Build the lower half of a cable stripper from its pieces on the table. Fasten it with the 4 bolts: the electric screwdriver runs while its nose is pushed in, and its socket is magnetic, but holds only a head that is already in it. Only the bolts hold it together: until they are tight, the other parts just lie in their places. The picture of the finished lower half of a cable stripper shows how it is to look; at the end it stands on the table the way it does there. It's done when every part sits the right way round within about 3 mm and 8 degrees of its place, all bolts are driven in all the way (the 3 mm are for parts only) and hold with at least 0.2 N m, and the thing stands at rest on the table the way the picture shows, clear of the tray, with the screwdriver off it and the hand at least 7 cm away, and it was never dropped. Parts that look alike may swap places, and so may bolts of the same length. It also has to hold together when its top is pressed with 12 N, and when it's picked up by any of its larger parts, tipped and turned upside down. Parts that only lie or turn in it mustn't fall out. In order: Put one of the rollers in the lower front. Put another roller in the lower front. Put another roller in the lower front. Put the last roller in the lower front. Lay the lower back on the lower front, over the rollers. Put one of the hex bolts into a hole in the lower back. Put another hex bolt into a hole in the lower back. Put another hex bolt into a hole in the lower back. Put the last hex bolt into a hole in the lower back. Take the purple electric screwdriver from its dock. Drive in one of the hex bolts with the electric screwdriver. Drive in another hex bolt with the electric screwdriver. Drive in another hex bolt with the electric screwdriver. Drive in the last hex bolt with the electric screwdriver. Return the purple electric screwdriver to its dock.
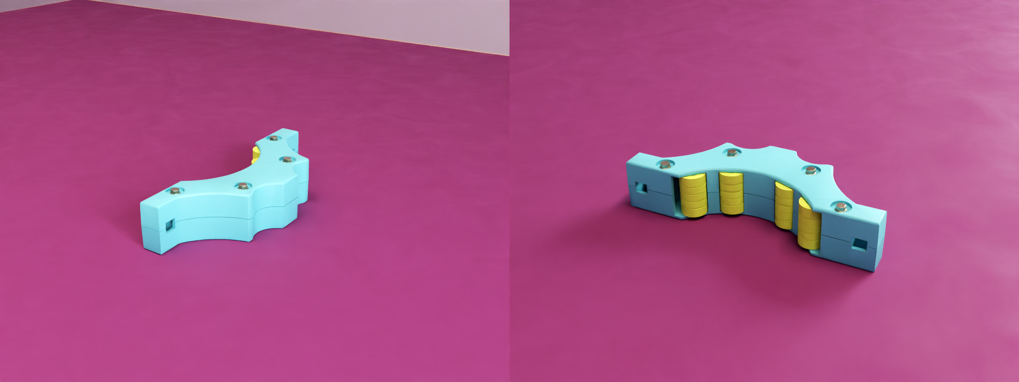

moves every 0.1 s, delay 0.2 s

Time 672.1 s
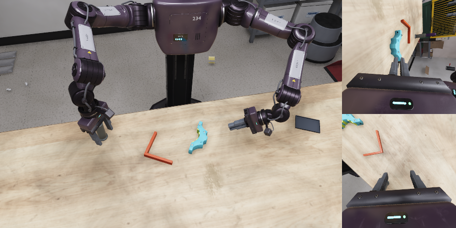C552 R441716388516598493459500409062e421645468 L563754425411546500456416531006e640688499

L473501494469512510500
L473502493468511510500
L474503494467510509500
L473502495467509510500
L474503495469507510500
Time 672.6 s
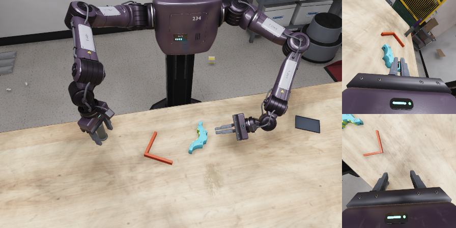C552 R441716388516598493459500409062e421645468 L548755421404529501484446583006e635694492

L477505496472505509500
L482507497476504507500
L487509497482503505500
L491510498489501503500
L495509500
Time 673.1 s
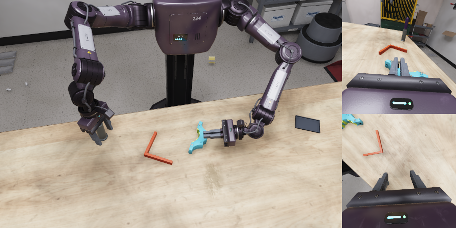C552 R441716388516598493459500409062e420645468 L536759418401515500500495600006e628702486

L499507501499500500500
hold
hold
L500499501
hold
